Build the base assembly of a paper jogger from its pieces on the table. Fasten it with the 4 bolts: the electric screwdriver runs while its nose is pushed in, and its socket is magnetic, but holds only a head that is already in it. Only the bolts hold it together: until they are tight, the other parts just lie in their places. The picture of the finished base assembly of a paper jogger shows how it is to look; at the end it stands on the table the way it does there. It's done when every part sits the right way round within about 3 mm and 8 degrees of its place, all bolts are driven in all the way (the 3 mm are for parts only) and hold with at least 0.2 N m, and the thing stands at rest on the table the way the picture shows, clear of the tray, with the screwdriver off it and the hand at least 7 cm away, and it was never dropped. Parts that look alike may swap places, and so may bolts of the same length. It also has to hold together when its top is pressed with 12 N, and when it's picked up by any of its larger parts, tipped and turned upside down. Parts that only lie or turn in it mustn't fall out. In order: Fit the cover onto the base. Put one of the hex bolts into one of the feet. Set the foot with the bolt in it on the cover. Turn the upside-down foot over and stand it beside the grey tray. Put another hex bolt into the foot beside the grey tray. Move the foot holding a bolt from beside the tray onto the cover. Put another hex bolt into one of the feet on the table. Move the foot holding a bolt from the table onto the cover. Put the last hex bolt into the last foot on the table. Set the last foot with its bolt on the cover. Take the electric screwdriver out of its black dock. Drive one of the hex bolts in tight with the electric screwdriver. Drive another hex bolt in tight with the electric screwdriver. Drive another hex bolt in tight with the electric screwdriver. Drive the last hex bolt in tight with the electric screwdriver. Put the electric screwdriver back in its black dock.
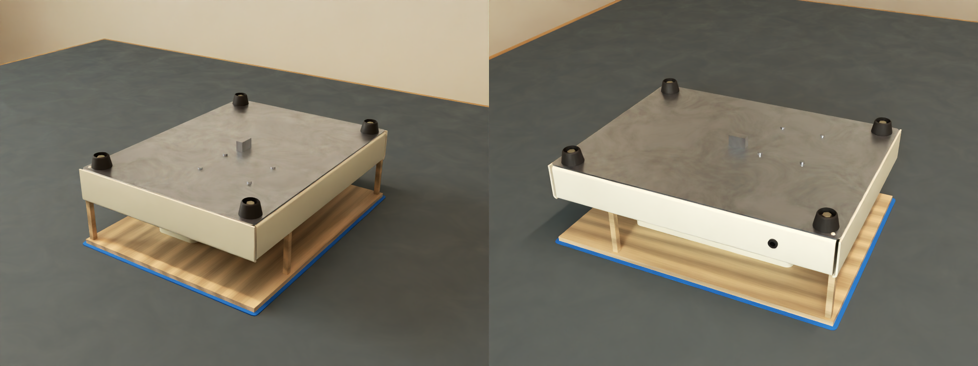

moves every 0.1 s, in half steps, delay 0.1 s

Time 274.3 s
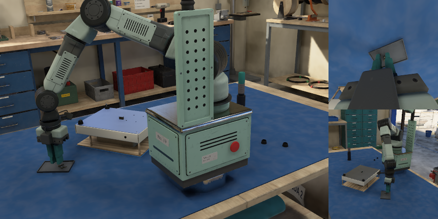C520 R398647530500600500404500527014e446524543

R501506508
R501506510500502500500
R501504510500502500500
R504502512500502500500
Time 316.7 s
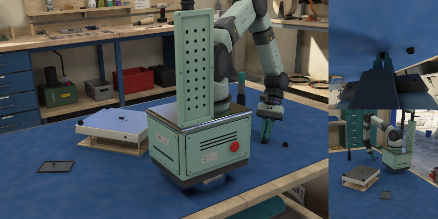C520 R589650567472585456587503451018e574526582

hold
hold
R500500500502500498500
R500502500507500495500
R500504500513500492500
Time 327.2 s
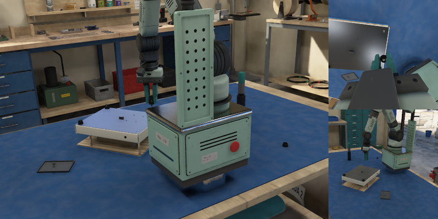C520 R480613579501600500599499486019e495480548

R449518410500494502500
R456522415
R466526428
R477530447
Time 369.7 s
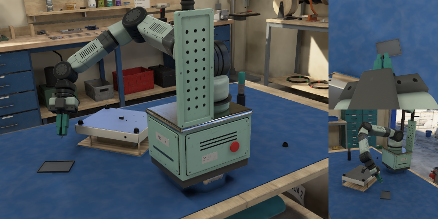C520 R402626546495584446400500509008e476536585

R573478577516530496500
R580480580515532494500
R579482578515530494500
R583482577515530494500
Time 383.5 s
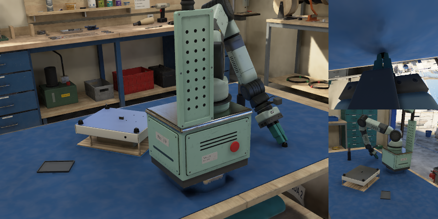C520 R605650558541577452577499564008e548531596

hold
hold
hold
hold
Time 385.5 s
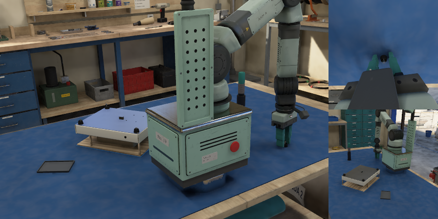C520 R605653557501600499577500564032e594513552

hold
hold
R500500498500500500483
hold
R500500500
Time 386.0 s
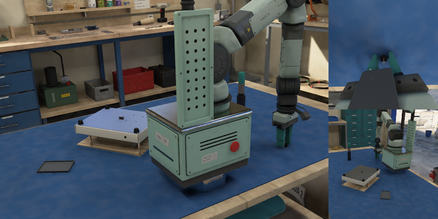C520 R605653557500600500577500564032e596513548

hold
hold
hold
R500500500500502500496
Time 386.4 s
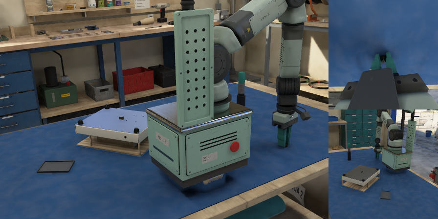C520 R605653557500600500577500564019e596513548

hold
R500500500500500500500
hold
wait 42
R500494500
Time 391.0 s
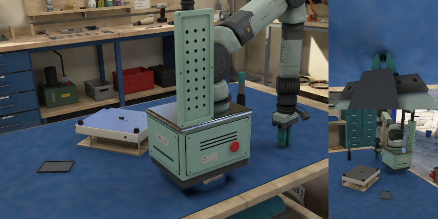C520 R605653557500600500577500564019e596513548

R502472500
R500444500
R490416503500504500500
R479402507
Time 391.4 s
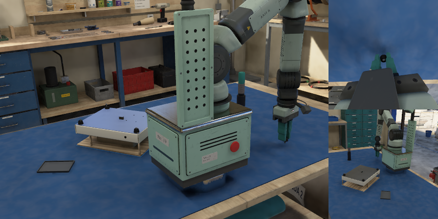C520 R605644557501600500577499563019e595508543

R462402515500504502500
R445412524500506502500
R427426526500506502500
R413444528500506502500
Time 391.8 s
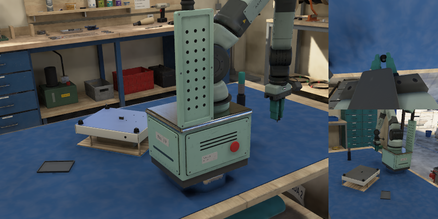C520 R598626560501600501580499560019e584492533

R405456531500506500500
R404464533498506500500
R398470534500506502500
R397478532500506502500
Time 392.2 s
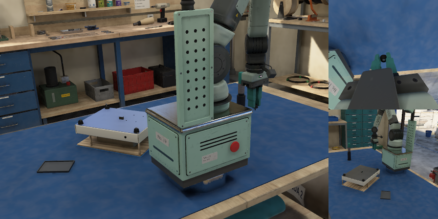C520 R575615568501600500583499556019e568482536

R398482534
R398484536500504500500
R398488534500506502500
R397494532500506502500
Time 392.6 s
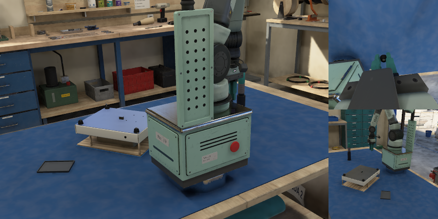C520 R553611575501600500585499553019e554477542

R395500533500506502500
R392504535500506500500
R394506537500506500500
R390506539500506502500
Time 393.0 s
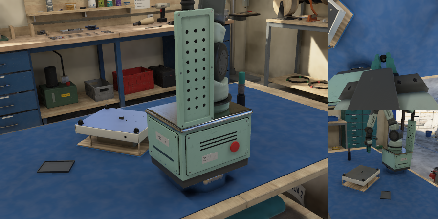C520 R531611582501600500587499549019e541477550

R394510539500506502500
R400514538500506502500
R402514536500506500500e451522541
R402514534500504500500
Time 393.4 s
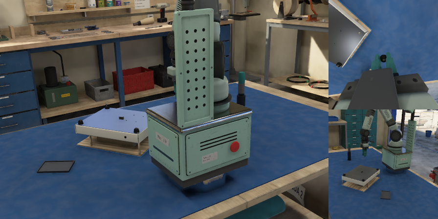C520 R508613590500600500589500545019e529480559

R411514528500504502500
R421520525502504502500
R446528520502504500500
R464532515
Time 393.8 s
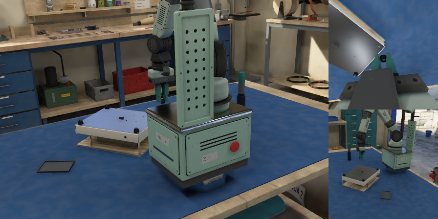C520 R490617595500600500591500542019e518486566

R481522509
hold
hold
hold
hold
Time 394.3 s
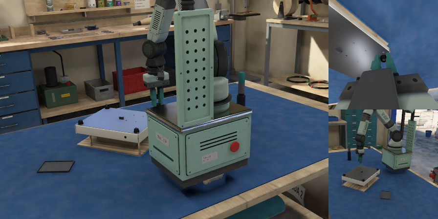C520 R486621597500600500591500542019e513489570

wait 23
R500506500
R500518500
R498528500
R498528500
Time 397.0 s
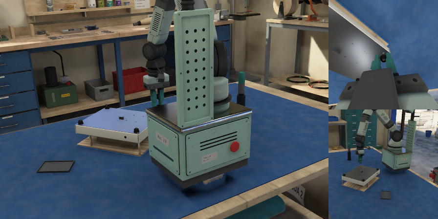C520 R486623597500600500591500542019e512490571

R500524500500502500500
R500516500
R500510500
R500506500
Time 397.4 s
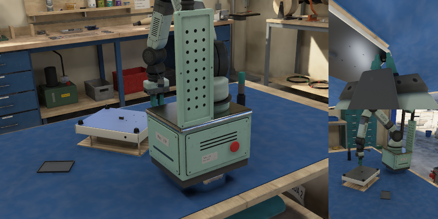C520 R486628597500600500591500541019e509494574

R500504502
R499504504
hold
R498502502
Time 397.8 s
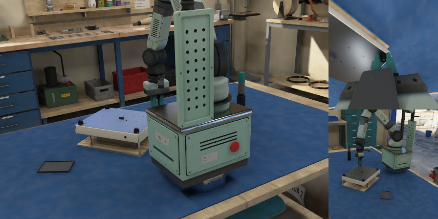C520 R486629597500600500591500541019e508495575

hold
hold
hold
hold
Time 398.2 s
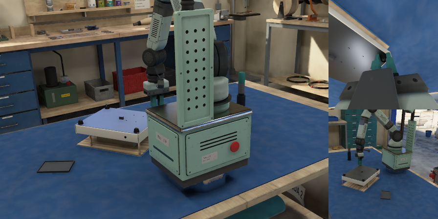C520 R486629597500600500591500541019e508495575

hold
hold
hold
hold
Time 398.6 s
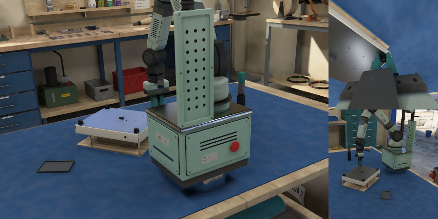C520 R486629597500600500591500541019e508495575

hold
hold
hold
hold
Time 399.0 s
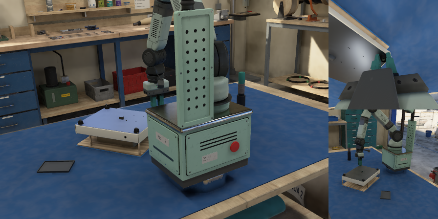C520 R486629597500600500591500541019e508495575

hold
hold
hold
R500500500
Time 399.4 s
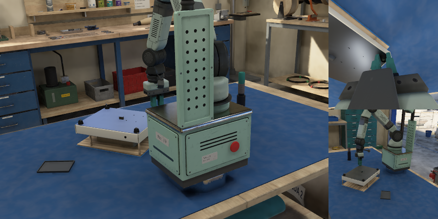C520 R486629597500600500591500541019e508495575

hold
hold
hold
hold
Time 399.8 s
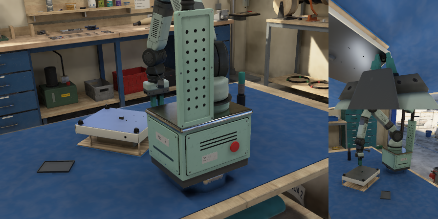C520 R486629597500600500591500541019e508495575

R502504498
R502506498500500502500
R502508498
R500506498
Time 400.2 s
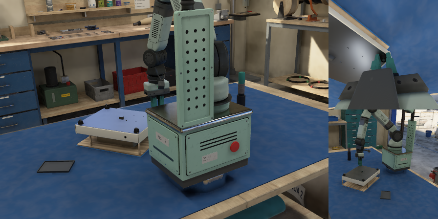C520 R486630597499600501591500541019e508495575

R500506498
R500506498500500500514
R500506498498500500511
hold
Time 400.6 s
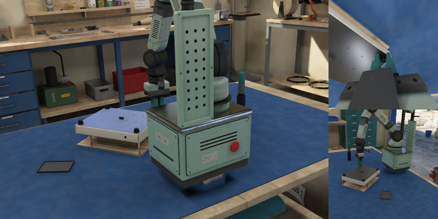C520 R486630597499600501591500541019e508495575

hold
hold
hold
hold
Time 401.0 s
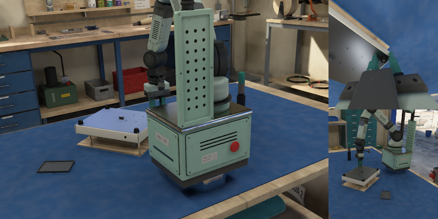C520 R486631597499600500591501541030e508496576

hold
hold
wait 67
R500494500
R498474500
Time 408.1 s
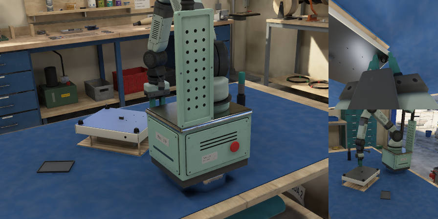C520 R486630597499600500591501541030e508496576

R505452505500500500520
R528440516500506500500
R554438527500510500500
R573448532500512500500
